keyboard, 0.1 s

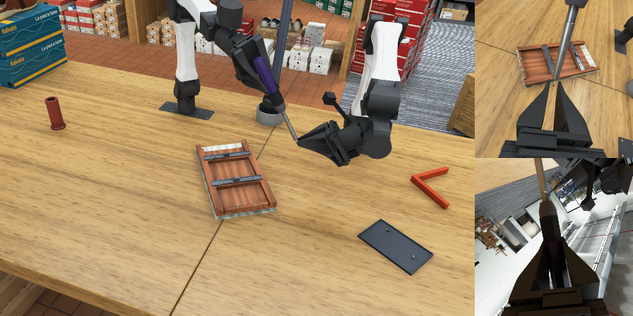R 92 413 851, 53 14 -83, 80 -40 45, 27. L 180 549 836, -81 56 15, 17 -1 99, 14. Camera 725, 2 59 81, 100 -3 0

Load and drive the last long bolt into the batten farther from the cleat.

R> x10 L> d9 r6 s2 k1
